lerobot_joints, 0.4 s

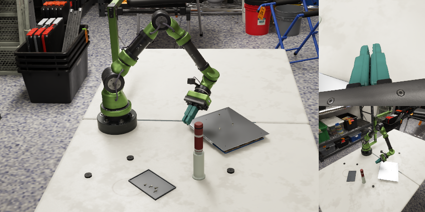R joints -19 37 -12 110 -63 91 -56, 306 -91 83, -42 -72 -56, -86 51 -2, 6. Camera 422 -1718 1019, -12 87 -47, 99 11 -4
{"j1.pos": -19.3, "j2.pos": 37.4, "j3.pos": -12.2, "j4.pos": 109.6, "j5.pos": -62.7, "j6.pos": 91.5, "j7.pos": -56.4, "grip.pos": 6}

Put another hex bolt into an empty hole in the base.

{"j1.pos": -31.1, "j2.pos": 46.7, "j3.pos": -12.7, "j4.pos": 99.9, "j5.pos": -72.5, "j6.pos": 104.4, "j7.pos": -62.2, "grip.pos": 0}
